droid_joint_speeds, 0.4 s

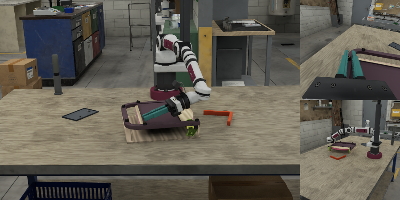R joints -16 82 41 -105 95 -87, 602 -67 101, 29 -91 -30, -95 -31 0, 11. Camera 2108 45 635, -95 -6 -29, -5 100 -3

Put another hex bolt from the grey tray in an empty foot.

[0.11, -0.57, 1.04, 0.11, -0.39, 0.57, 0.80]
